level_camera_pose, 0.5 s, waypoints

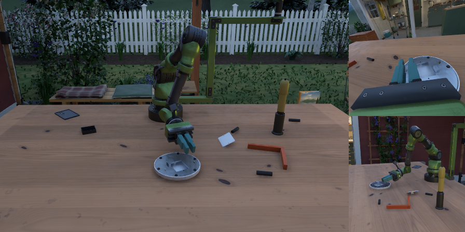R 51 474 863, 35 22 -91, -93 0 -36, 13. Camera 539, 0 38 92, 100 0 0
R513619466535522409407500464013

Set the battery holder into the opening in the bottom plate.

R480619480565545438437485423019
